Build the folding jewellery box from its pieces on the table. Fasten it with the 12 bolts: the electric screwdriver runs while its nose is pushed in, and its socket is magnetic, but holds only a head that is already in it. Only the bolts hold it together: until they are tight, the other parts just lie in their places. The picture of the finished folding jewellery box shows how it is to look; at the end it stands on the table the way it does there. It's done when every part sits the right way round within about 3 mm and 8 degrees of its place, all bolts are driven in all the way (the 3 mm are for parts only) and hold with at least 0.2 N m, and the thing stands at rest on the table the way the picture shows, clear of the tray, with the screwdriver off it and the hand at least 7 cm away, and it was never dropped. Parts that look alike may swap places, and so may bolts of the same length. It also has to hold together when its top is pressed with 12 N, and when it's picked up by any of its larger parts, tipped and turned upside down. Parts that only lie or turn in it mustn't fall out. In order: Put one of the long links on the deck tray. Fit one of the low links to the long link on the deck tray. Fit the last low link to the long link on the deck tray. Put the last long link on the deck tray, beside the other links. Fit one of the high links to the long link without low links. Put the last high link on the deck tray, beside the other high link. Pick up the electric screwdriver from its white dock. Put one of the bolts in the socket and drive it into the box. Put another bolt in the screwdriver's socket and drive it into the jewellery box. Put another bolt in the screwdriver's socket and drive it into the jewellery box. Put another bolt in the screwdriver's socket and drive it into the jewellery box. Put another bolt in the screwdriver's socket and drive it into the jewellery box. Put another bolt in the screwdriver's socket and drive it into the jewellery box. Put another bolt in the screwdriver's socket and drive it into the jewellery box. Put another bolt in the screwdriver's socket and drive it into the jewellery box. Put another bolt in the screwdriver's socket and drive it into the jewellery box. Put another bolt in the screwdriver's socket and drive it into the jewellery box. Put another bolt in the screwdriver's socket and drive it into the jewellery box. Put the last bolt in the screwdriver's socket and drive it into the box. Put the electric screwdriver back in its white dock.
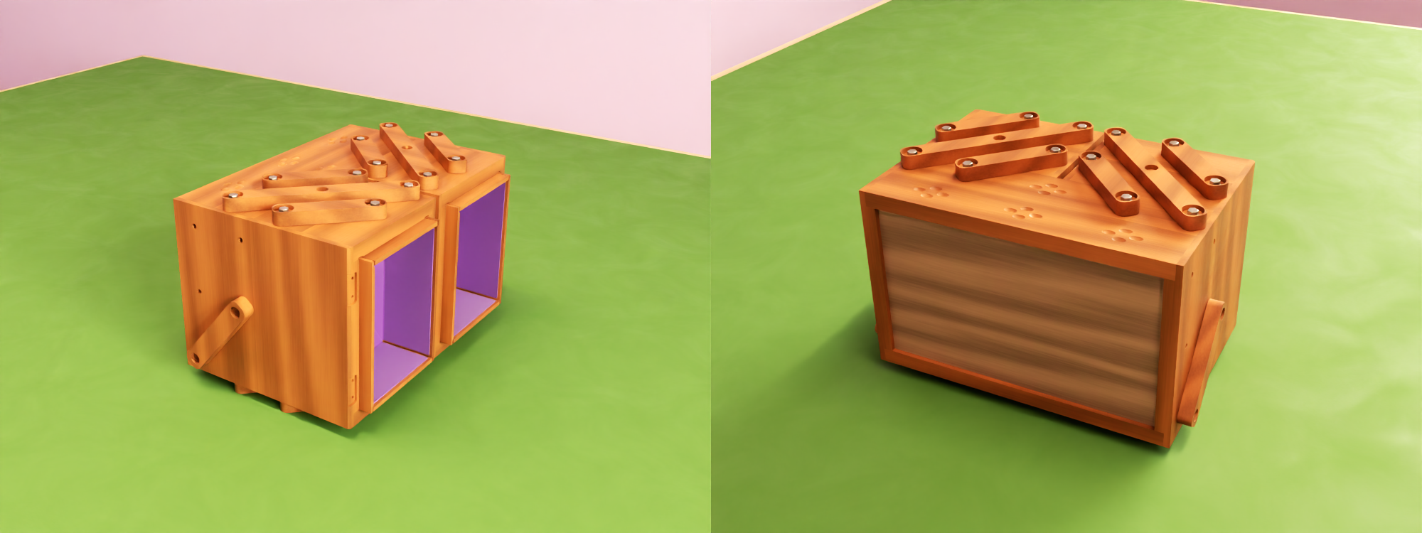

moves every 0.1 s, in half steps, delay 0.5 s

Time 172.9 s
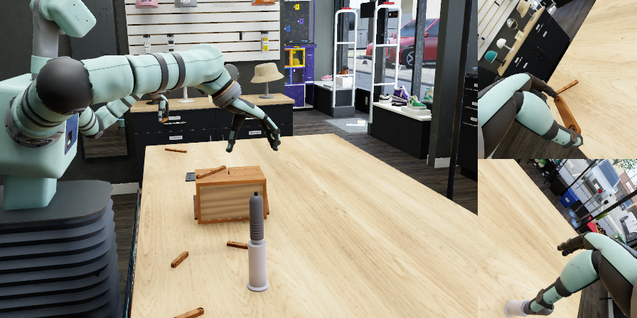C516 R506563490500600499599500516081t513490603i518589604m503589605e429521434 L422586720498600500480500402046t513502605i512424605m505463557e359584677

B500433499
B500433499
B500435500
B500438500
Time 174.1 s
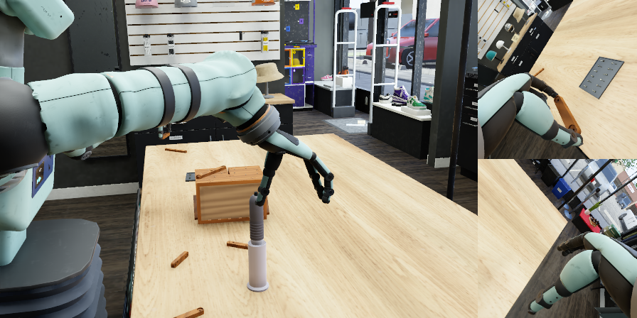C516 R518563414500600500599500516081t513490603i518589604m503589605e440521361 L434585643498600501480500402046t513502605i512424605m505463557e371584604

hold
hold
hold
hold
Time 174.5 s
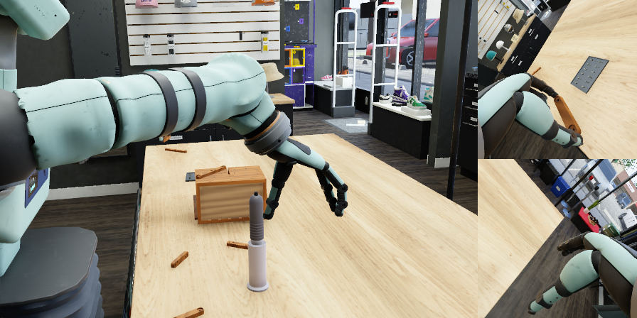C516 R520563403500600500599500516081t513490603i518589604m503589605e443521348 L436585633498600501480500402046t513502605i512424605m505463557e373584591

hold
hold
hold
hold
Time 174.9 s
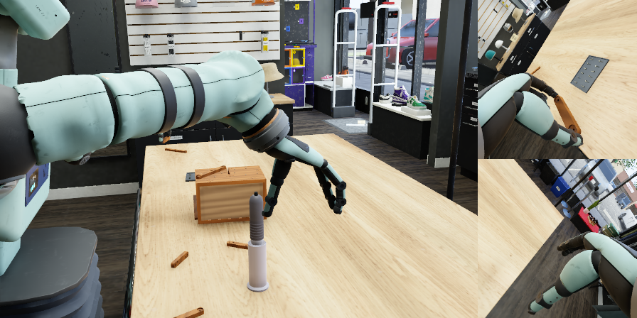C516 R520563404500600499599500516081t513490603i518589604m503589605e443521348 L436586634498600500480500402046t513502605i512424605m505463557e373584591

hold
hold
hold
hold
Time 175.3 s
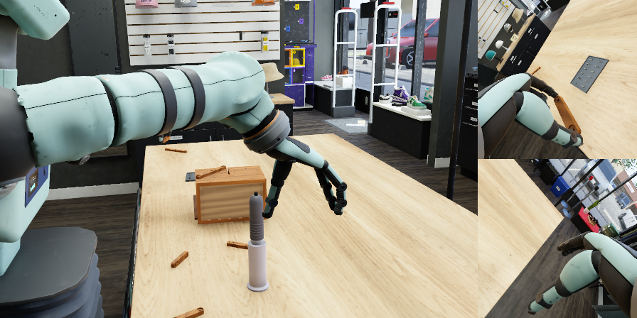C516 R520563404500600499599500516081t513490603i518589604m503589605e443521348 L436586633498600500480500402046t513502605i512424605m505463557e373584591

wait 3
L500494494
L508486483500504500500
L520476470500510500500i500504500e503480511
L532472451500516500500e495458520
L541474435500518500500
L547488429499520499500
L551504427499522499500
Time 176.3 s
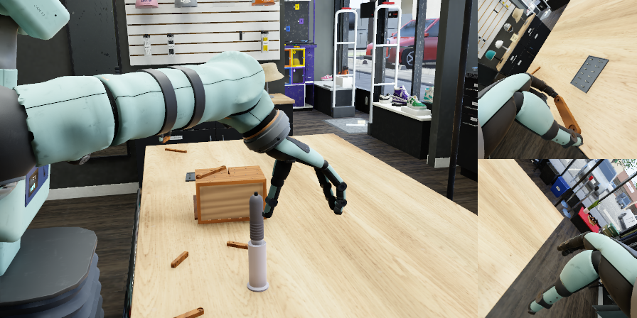C516 R520563404500600499599500516081t513490603i518589604m503589605e443521348 L437585633498600500480500402046t513502605i512424605m505463557e374583591

L552514426499522499500e533506500
L551518427499520499500
L551520427499520499500e539516493
L551522427500522497500
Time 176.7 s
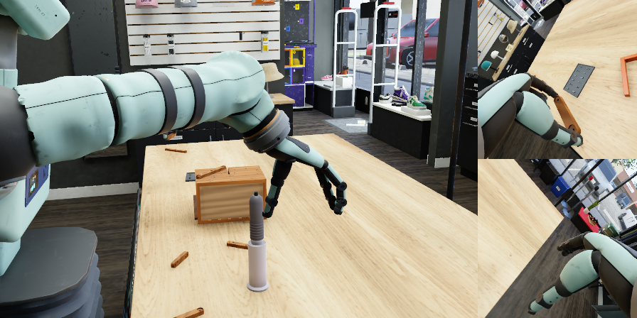C516 R519563404500600499599500516081t513490603i518589604m503589605e443521348 L445581621498600501468500405046t513502605i512423605m505463557e375575595

L551526430500520497500
L547530435499518499500e547532481
L540530445499516499500
L532528454499512499500
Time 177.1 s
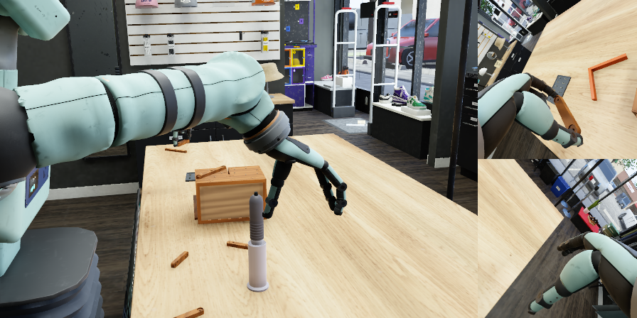C516 R520563404500600499599500516081t513490603i518589604m503589605e443521348 L456585606498600502454500411046t513502605i512423605m505463557e382576595

L521520465499508499500
L510512477499506499500
L504504490
hold
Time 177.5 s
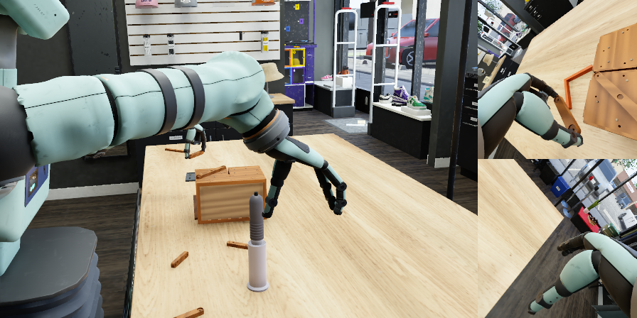C516 R520563404500600499599500516081t513490603i518589604m503589605e443521348 L467592591499600502442501419046t513502605i512423605m505463557e391582591

hold
L499496499
hold
hold
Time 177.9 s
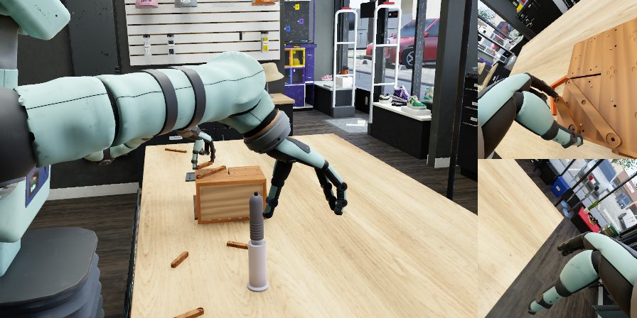C516 R520563404500600499599500516081t513490603i518589604m503589605e442521348 L472596585499600502437500422046t513502605i512423605m505463557e394585589

hold
hold
hold
hold
hold
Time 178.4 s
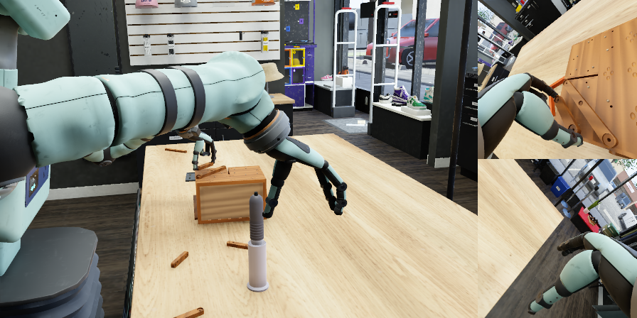C516 R520563404500600499599500516081t513490603i518589604m503589605e442521348 L472596584499600501437500422046t513502605i512423605m505463557e394585589

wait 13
Li501504501
hold
hold
hold
hold
hold
hold
hold
hold
hold
hold
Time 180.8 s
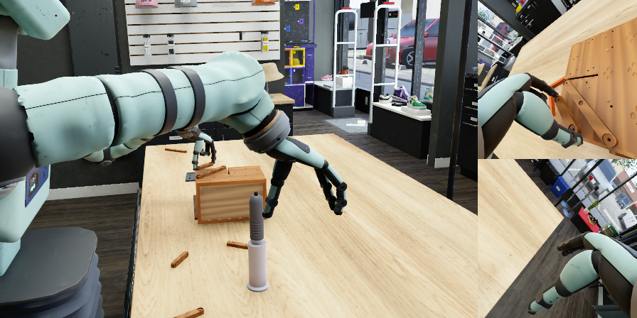C516 R520563404500600499599500516081t513490603i518589604m503589605e442521348 L472596584499600501437500422046t513501605i513423606m505463557e394585589

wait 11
Lt501496501i499505500
hold
hold
Lt500495500i500504500
hold
hold
hold
hold
Lt499495501
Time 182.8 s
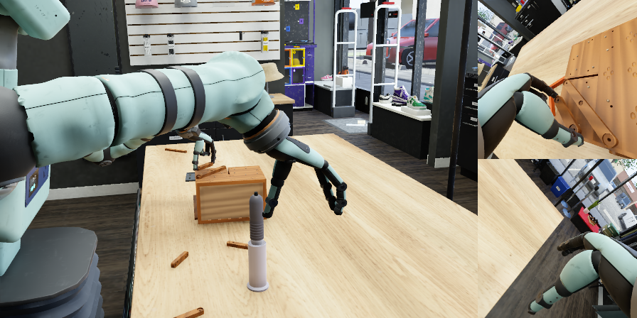C516 R520563404500600499599500516081t513490603i518589604m503589605e442521348 L472596584499600501437500422046t513502605i512424605m505463557e394585589

hold
Li501504501
hold
hold
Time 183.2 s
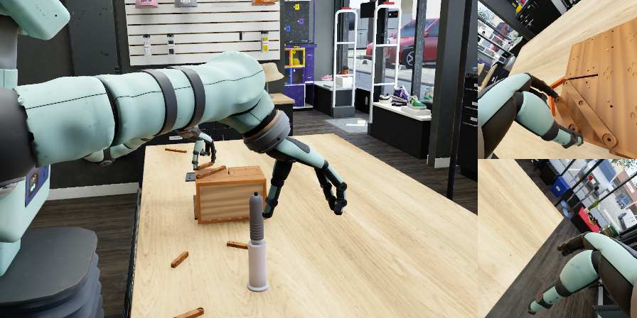C516 R520563404500600499599500516081t513490603i518589604m503589605e442521348 L472596584499600501437500422046t513502604i512423605m505463557e394585589

hold
Lt500496500i500505500
hold
hold
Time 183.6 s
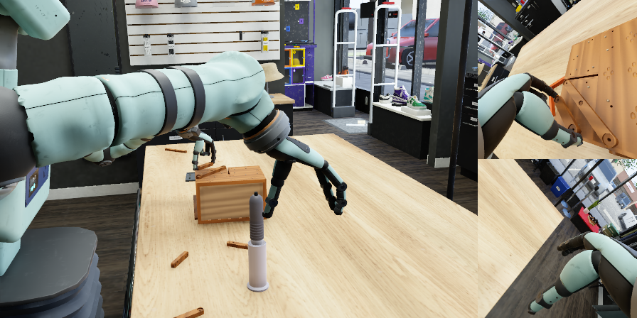C516 R520563404500600499599500516081t513490603i518589604m503589605e442521348 L472596584499600501437500422045t512501605i513423605m505463557e394585589

hold
hold
hold
hold
Lt501495501
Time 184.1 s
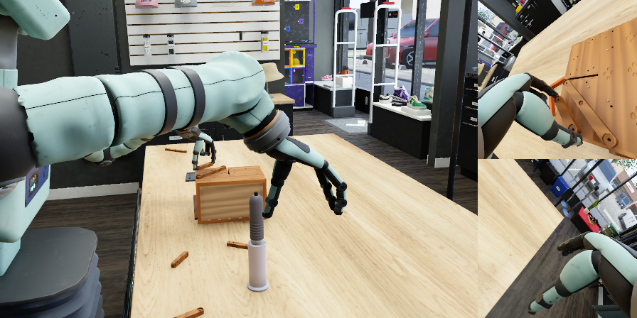C516 R520563404500600499599500516081t513490603i518589604m503589605e442521348 L472596584499600501437500422046t512502604i513423605m505463557e394585589

hold
hold
hold
hold
hold
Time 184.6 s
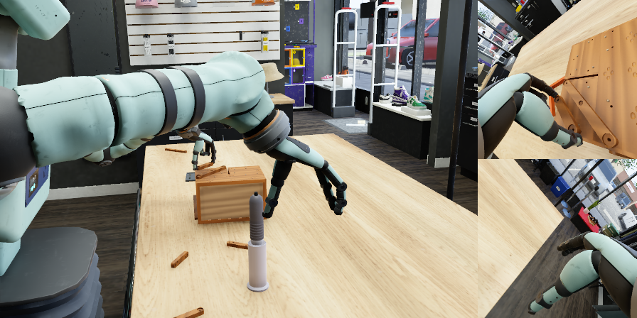C516 R520563404500600499599500516081t513490603i518589604m503589605e442521348 L472596584499600501437500422046t512502604i513423605m505463557e394585589

hold
hold
Lt499495500
hold
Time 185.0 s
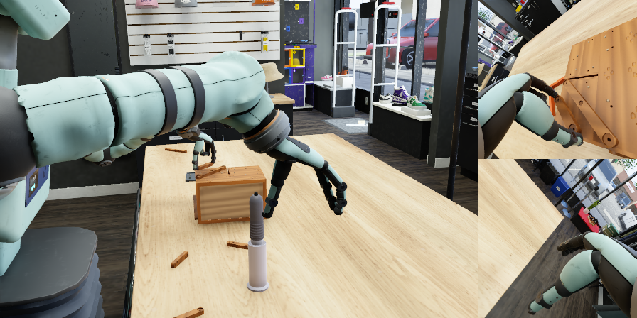C516 R520563404500600499599500516081t513490603i518589604m503589605e442521348 L472596584499600501437500422046t513501605i513423605m505463557e394585589

hold
Lt500496501
Lt501496501
hold
Lt501495501
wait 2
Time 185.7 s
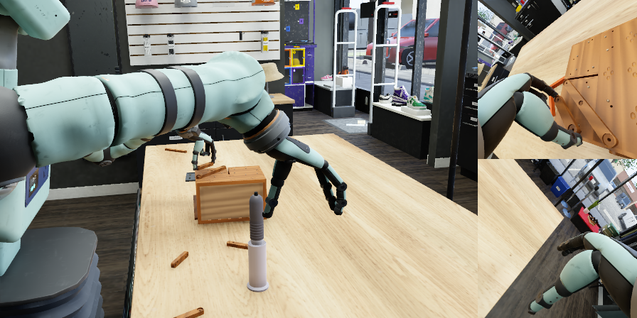C516 R520563404500600499599500516081t513490603i518589604m503589605e442521348 L472596584499600501437500422045t512501604i513423605m505463557e394585589

hold
Lt499495500
hold
hold
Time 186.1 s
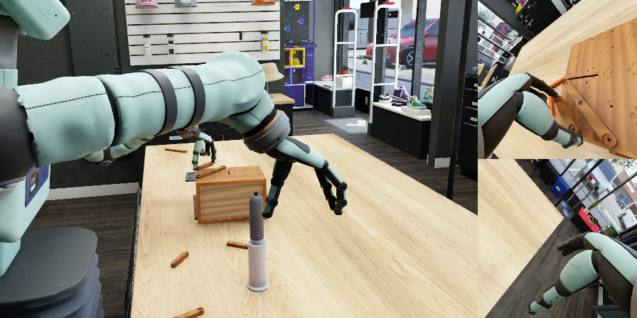C516 R520563404500600499599500516081t513490603i518589604m503589605e442521348 L472596584499600501437500422046t513502605i513423605m505463557e394585589

Lt500496501
hold
Lt501495501
hold
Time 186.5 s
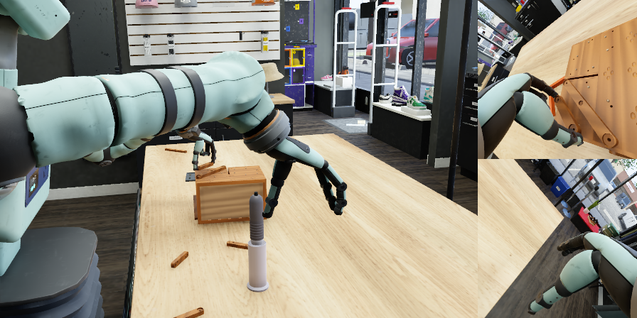C516 R520563404500600499599500516081t513490603i518589604m503589605e442521348 L472596584499600501437500422045t513501604i513423605m505463557e394585589

hold
hold
L496502502
L496508504
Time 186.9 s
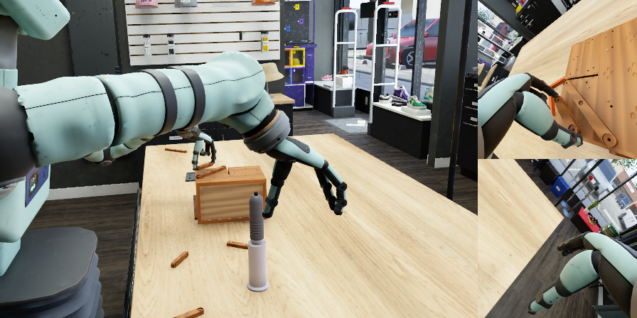C516 R520563404500600499599500516081t513490603i518589604m503589605e442521348 L472596584499600501437500422046t512502605i513423605m505463557e394585589

L497510503500502497500
L499508501
L497504500500500500500
L497502500
L499502499
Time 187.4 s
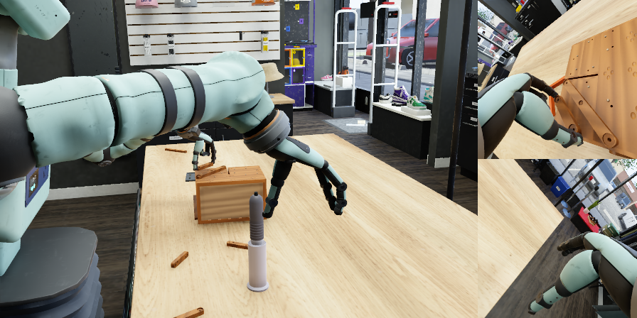C516 R520563404500600499599500516081t513490603i518589604m503589605e442521348 L472597585499600501437500422046t513501605i513423605m505463557e394585589

Lt500496500i500504500
Lt500498500i500502500
L497496500t500501500i500499500
hold
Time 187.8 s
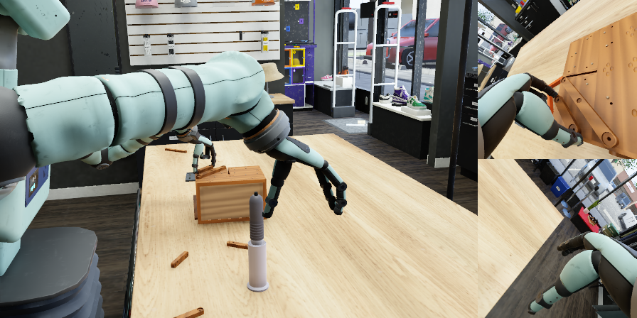C516 R520563404500600499599500516081t513490603i518589604m503589605e442521348 L472599585500600501437501423046t513501605i513423605m505463557e392587588

Lt500502500i500498500
Lt500502500i500498500
Lt500504500i500496500
Li500493500m500500502
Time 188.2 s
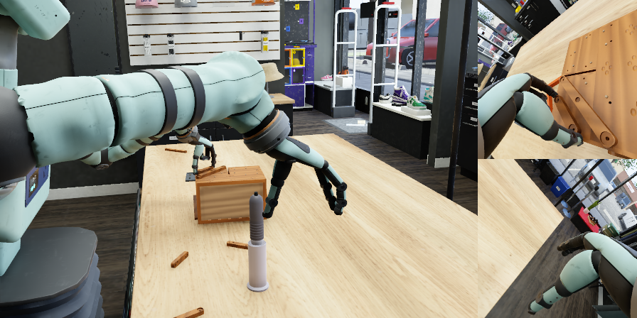C516 R520563404500600499599500516081t513490603i518589604m503589605e442521348 L472600585500600501437501423046t513502604i513423605m505463557e392587588

Lt500501500m500500504
hold
Lm500500503
hold
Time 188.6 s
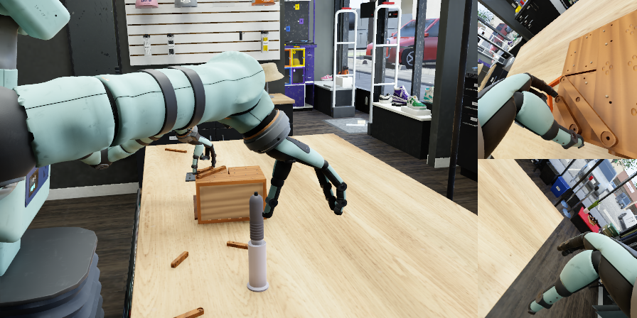C516 R520563404500600499599500516081t513490603i518589604m503589605e442521348 L472600585500600501437501423050t513505604i512420605m505463557e392587588

Lt500501500
hold
hold
hold
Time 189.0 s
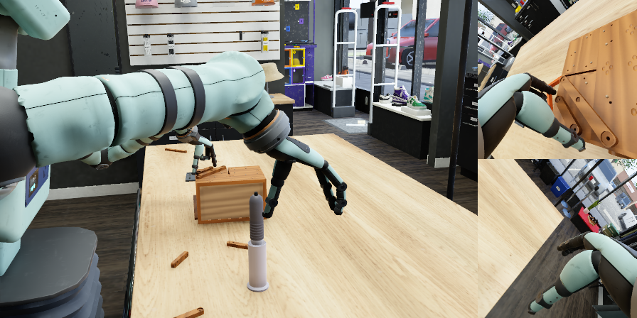C516 R520563404500600499599500516081t513490603i518589604m503589605e442521348 L472600585500600501437501423055t513506604i512414605m505463562e392587588

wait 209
L499484499
L499468499
L495458485500508500500e516484506
L492454462500518500500t500498500i500502500
L491460442500528500500t500497501i500503501
L488470431500534500500t500487502i500512502m500500499
L487482425500534500500t500477502i501522502m500500497e514500497
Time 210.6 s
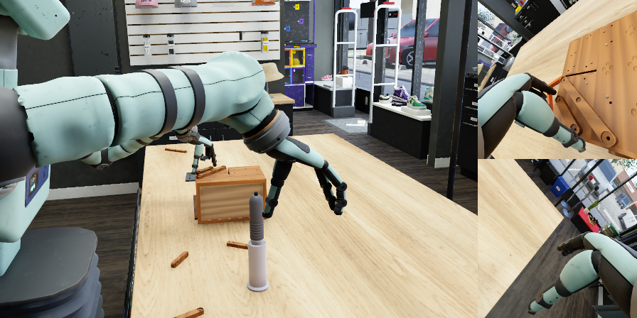C516 R520563404500600499599500516081t513490603i518589604m503589605e442521348 L472597585500600501437501423056t513507604i512414605m505463562e393585589

L489492421499536501500t501469500i502531500
L489504421499536501500t501476498i502523498m500500497e518520484
L489512421499536501500t502478494i502521494m500500498
L489520421497536500500t501491496i501508497
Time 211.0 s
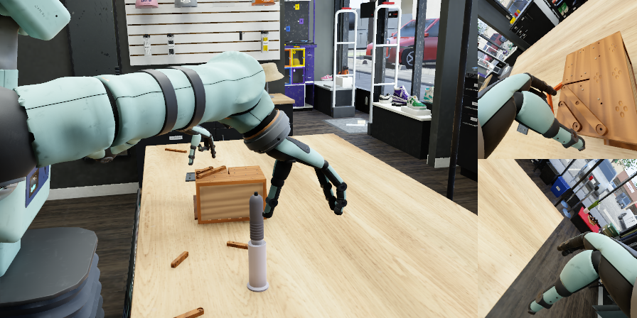C516 R520563404500600499599500516081t513490603i518589604m503589605e442521348 L471589576500600502425501434053t513505605i512416605m505463562e395581591

L486524421497536500500t499498499i499499500m500500502e513546466
L486528424500536500500t498512502i498488502m500500504
L486534427500536500500t499519502i498482502m500500504
L487540428497536500500t499520501i498481501m500500502e497558451
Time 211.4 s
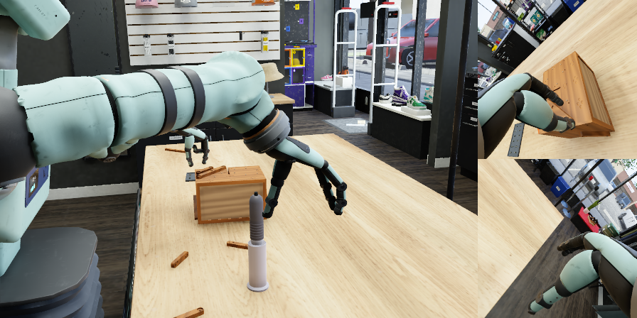C516 R520563404500600499599500516081t513490603i518589604m503589605e442521348 L469589559500600502410501456007t514475605i514448606m505463559e399584588

L490544431499536501500i499487500m500500501
L492548435500536500500
L491552439499534499500
L489560444499534499500
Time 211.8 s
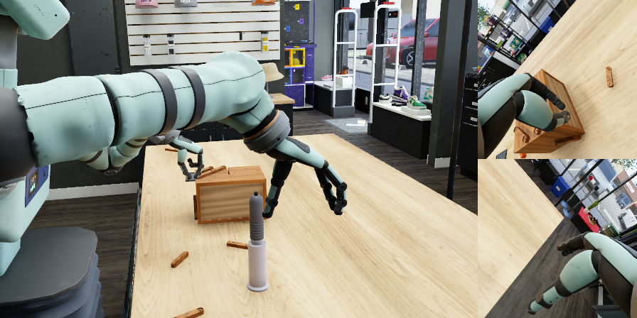C516 R520563404500600499599500516081t513490603i518589604m503589605e442521348 L466595541501600502402501482006t513474604i514447605m505463561e400594581

L488568448500532500500e462536462
L490566455500528500500
L492558462497526500500
L495544473497520500500
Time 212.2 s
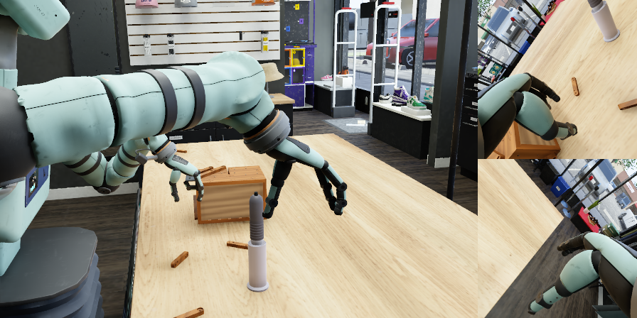C516 R520563404500600499599500516081t513490603i518589604m503589605e443521348 L465606526501600502400500510030t512490604i512431605m505463562e397606570

L497528483500512500500
L497516492500506500500
L497504497
hold
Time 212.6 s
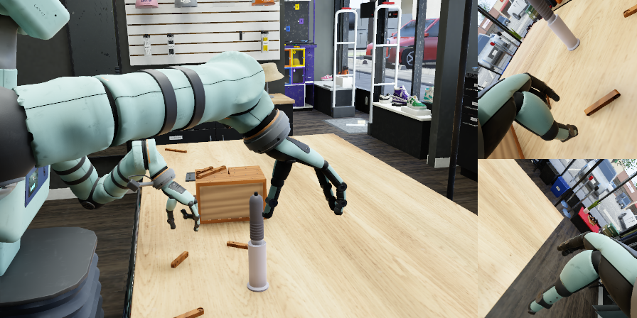C516 R520563404500600500599500516081t513490603i518589604m503589605e443521348 L463621515501600501405500532031t512491604i512431605m505463562e390612564

hold
hold
hold
hold
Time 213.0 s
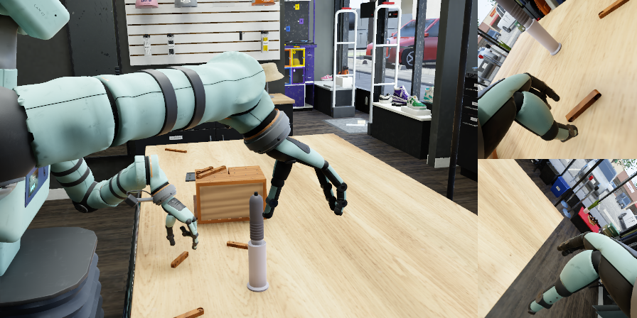C516 R520563404500600500599500516081t513490603i518589604m503589605e443521348 L462627511500600501409500540031t512491604i512431605m505463562e388612563

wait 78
L498500496
L502504480
L506510470501502499500
L503520473
L502524480
L502516489
L505508494
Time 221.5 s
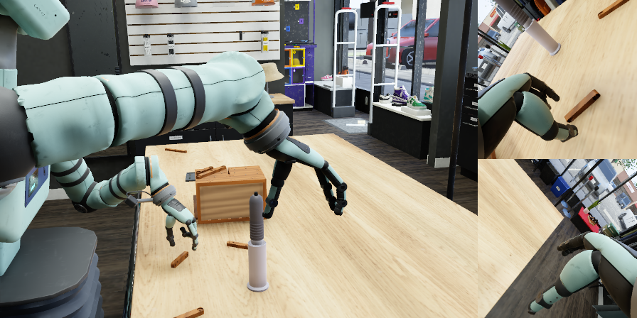C516 R520563404500600499599500516081t513490603i518589604m503589605e443521348 L462627510500600501408500540031t512491604i512431605m505463562e389613562

L508500497
L508496497
L506492497
L506490497
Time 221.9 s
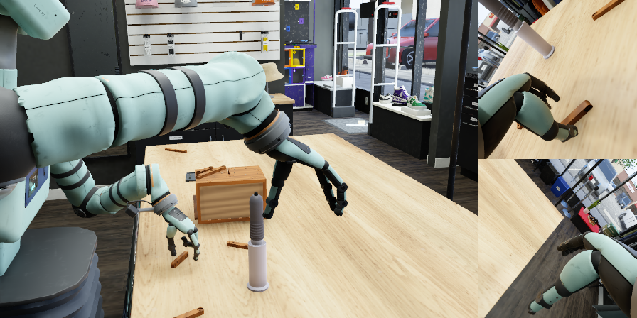C516 R520563404500600500599500516081t513490603i518589604m503589605e443521348 L464631505501600501409500541031t512491604i512431605m505463562e390615559

L508490497
L508490497
L506488497
L504484498
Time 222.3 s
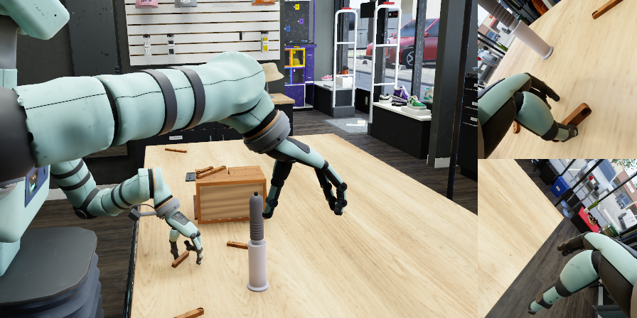C516 R520563404500600500599500516081t513490603i518589604m503589605e443521348 L466632504501600501409500541031t512491604i512431605m505463562e392615557

L501478499499506499500
L497478500499516499500t500501500i500499500
L497486503500526500500e513488518
L497494503500532500500t500503500i500497500
